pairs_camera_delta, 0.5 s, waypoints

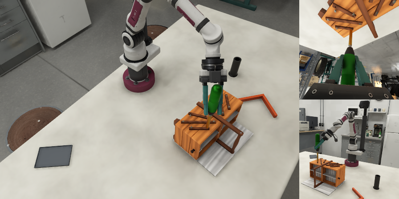R 209 39 771, 4 99 15, 100 -3 -5, 32. Camera 921, -6 -63 -78

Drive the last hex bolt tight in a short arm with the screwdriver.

position x=+0 y=+3 z=+3 rotation rx=-0.2 ry=+0.7 rz=+0.4 grip=-31
